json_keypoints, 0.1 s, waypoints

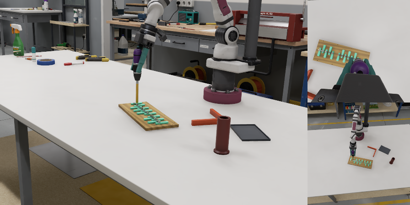R 417 -108 930, 33 -6 -94, -17 -99 0, 33. Camera 1346 1030 1213, -64 -71 -27, -75 66 2
{"arm": {"points": [377.0, -101.3, 1042.8, 421.5, -82.4, 929.8, 412.7, -134.3, 929.9]}}

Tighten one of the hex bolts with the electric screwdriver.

{"arm": {"points": [365.1, -104.1, 1045.8, 409.0, -88.7, 932.9, 401.4, -133.7, 933.0]}}
